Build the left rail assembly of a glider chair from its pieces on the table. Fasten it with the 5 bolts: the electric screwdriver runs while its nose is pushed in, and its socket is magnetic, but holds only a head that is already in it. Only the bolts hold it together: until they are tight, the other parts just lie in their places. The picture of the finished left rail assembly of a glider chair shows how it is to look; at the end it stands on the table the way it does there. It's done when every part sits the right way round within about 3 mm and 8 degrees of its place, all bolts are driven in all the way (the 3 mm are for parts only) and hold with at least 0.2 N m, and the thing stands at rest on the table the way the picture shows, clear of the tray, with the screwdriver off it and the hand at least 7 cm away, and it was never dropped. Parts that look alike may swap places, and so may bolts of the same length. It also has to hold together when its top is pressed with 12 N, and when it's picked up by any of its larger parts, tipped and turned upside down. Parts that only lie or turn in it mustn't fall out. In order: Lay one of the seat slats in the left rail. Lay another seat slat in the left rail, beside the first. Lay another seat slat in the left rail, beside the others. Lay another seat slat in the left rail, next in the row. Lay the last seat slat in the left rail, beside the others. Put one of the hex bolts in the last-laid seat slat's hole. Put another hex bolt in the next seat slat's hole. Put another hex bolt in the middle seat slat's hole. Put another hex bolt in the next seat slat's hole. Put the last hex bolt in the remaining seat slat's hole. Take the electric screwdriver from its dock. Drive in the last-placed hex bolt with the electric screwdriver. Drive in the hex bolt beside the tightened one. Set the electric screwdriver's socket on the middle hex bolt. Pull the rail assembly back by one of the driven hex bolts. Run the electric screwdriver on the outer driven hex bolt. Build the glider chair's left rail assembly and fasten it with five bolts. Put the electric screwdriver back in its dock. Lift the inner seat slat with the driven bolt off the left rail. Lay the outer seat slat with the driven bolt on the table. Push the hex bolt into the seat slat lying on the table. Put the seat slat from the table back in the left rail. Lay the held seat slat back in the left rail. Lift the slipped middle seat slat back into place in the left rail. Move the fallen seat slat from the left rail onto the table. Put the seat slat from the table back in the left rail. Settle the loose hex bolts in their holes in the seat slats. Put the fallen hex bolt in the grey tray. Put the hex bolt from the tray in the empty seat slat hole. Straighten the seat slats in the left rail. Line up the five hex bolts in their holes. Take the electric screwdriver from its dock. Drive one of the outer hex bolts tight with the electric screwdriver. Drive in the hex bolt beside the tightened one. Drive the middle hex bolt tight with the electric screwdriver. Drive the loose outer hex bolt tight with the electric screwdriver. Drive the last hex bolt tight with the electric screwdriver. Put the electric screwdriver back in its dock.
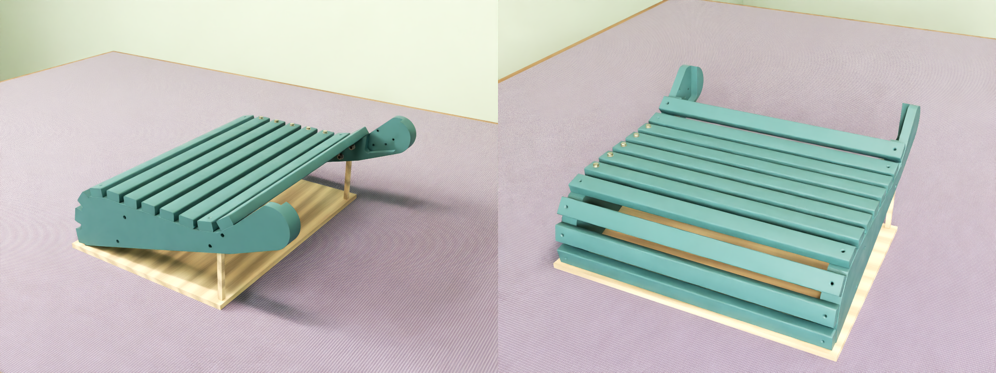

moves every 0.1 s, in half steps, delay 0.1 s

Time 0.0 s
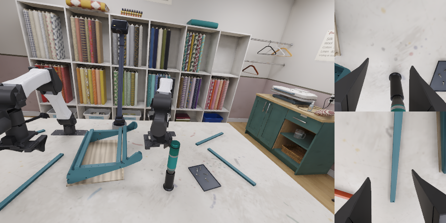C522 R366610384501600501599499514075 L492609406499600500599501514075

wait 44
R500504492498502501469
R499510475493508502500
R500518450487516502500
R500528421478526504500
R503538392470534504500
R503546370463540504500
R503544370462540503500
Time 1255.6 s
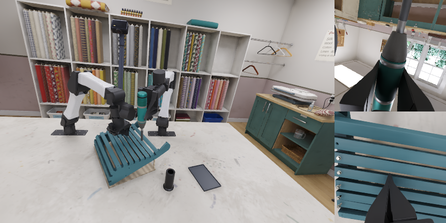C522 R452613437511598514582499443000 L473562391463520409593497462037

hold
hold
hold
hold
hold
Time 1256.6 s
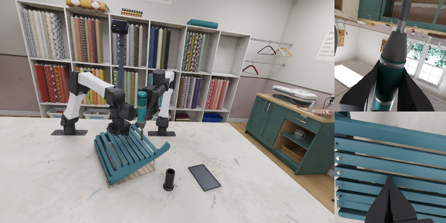C522 R452613437511598514582499443000 L473562391463520409593497462037

hold
hold
hold
hold
hold
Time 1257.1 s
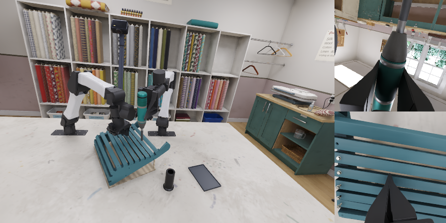C522 R452613437511598514582499443000 L473562391463520409593497462037

hold
hold
hold
hold
hold
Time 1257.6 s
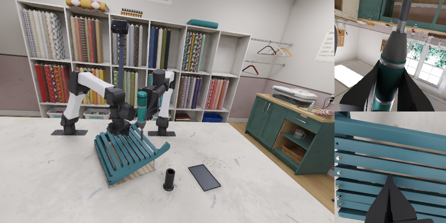C522 R452613437511598514582499443000 L473562391463520409593497462037

hold
hold
hold
hold
hold
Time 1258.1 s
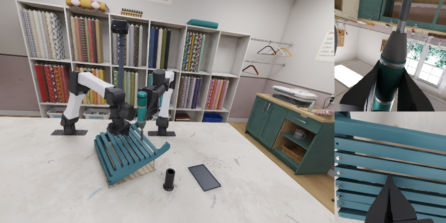C522 R452613437511598514582499443000 L473562391463520409593497462037

hold
hold
hold
hold
hold
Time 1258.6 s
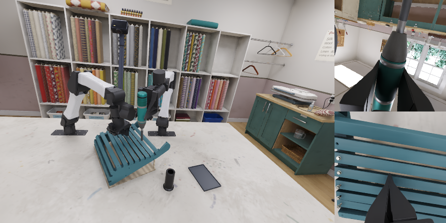C522 R452613437511598514582499443000 L473562391463520409593497462037

hold
hold
hold
hold
hold
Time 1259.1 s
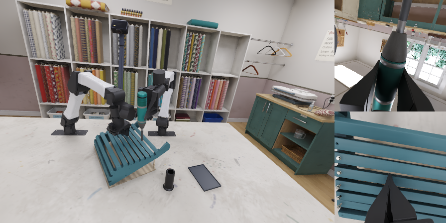C522 R452613437511598514582499443000 L473562391463520409593497462037

hold
hold
hold
hold
hold
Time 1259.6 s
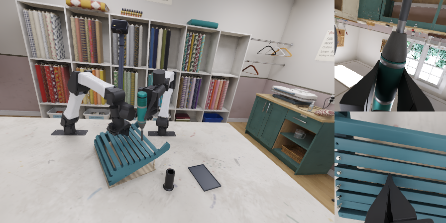C522 R452613437511598514582499443000 L473562391463520409593497462037

hold
hold
hold
hold
hold
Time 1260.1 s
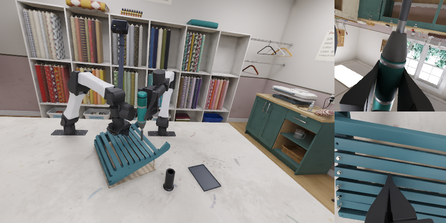C522 R452613437511598514582499443000 L473562391463520409593497462037

hold
hold
hold
hold
hold
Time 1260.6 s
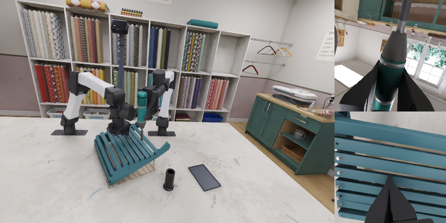C522 R452613437511598514582499443000 L473562391463520409593497462037

hold
hold
hold
hold
hold
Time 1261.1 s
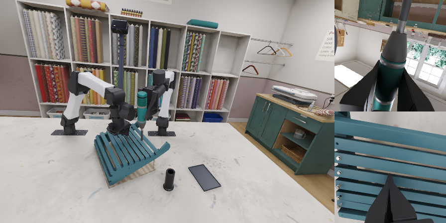C522 R452613437511598514582499443000 L473562391463520409593497462037

hold
hold
hold
hold
hold
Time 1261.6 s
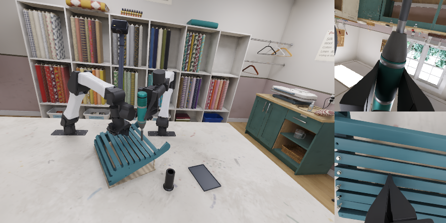C522 R452613437511598514582499443000 L473562391463520409593497462037

hold
hold
hold
hold
hold
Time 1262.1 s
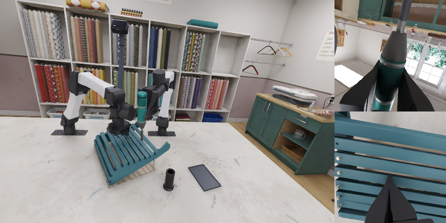C522 R452613437511598514582499443000 L473562391463520409593497462037

hold
hold
hold
hold
hold
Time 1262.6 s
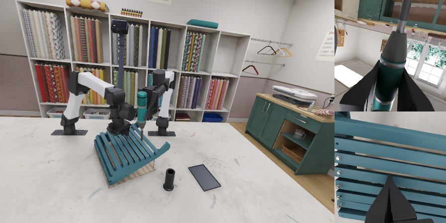C522 R452613437511598514582499443000 L473562391463520409593497462037

hold
hold
hold
hold
hold
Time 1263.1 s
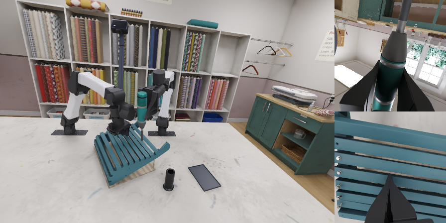C522 R452613437511598514582499443000 L473562391463520409593497462037

hold
hold
hold
hold
hold
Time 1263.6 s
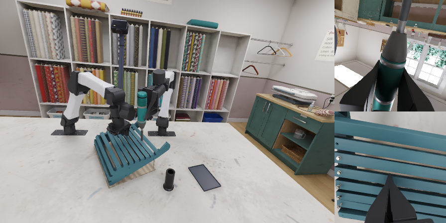C522 R452613437511598514582499443000 L473562391463520409593497462037

hold
hold
hold
hold
hold
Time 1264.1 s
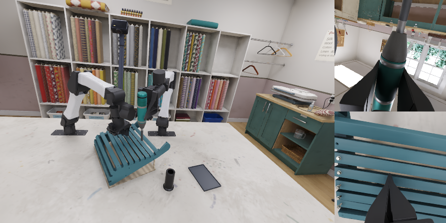C522 R452613437511598514582499443000 L473562391463520409593497462037

hold
hold
hold
hold
hold
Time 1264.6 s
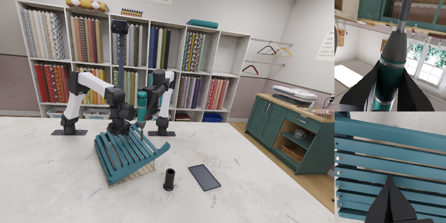C522 R452613437511598514582499443000 L473562391463520409593497462037

hold
hold
hold
hold
hold
